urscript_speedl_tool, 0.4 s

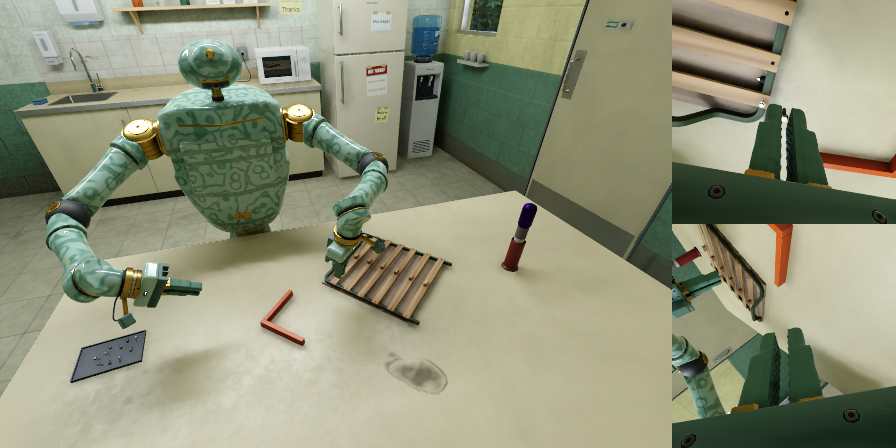R -364 558 569, 78 51 36, -56 83 4, 9. L -10 601 665, -16 98 10, -52 0 -85, 6. Base. Camera 692, -2 55 83, 100 3 0

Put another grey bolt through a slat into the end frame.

speedl(in_tool([0.023, 0.098, -0.090, -0.63, 0.01, 1.33]), a=5) # right
rq_move(233) # right
speedl(in_tool([0.049, -0.042, 0.076, 0.03, 0.01, 0.08]), a=5) # left
rq_move(242) # left
set_base([0.000, 0.000, 0.000])
